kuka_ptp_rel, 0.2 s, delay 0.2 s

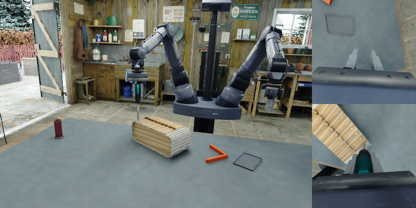R joints -8 18 -36 92 -1 58 -47, 460 -391 276, 16 7 -99, 36 -93 -1, 31. L joints 5 20 -2 97 -22 63 66, 453 300 251, -1 0 -100, -88 47 1, 30. Torso joints 532. Base. Camera 1608 -47 567, -94 -20 -28, -21 98 3

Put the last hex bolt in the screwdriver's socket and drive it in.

R: PTP_REL {A1 -2.18, A2 1.93, A3 -2.46, A4 -1.88, A5 0.66, A6 1.88, A7 0.22}
R: GRIP(0.0)
